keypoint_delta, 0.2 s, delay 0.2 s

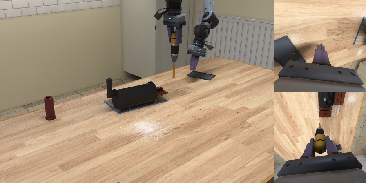R 174 347 1472, 9 99 8, -64 0 77, 35. L 305 560 1708, -22 95 -22, -87 -29 -40, 2. Base. Camera 647, 0 38 93, 100 1 0

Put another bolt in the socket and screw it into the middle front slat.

R500499500477500527523500473 L497517464511473433506470419 B500500500
